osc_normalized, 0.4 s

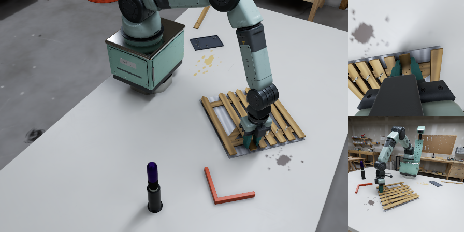R 519 -123 27, 1 -1 -100, -66 -75 0, 26. Camera 681 -920 958, -36 59 -72, 85 52 0

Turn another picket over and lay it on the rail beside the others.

[0.000, 0.000, 0.000, 0.003, 0.003, 0.001, 0.12]
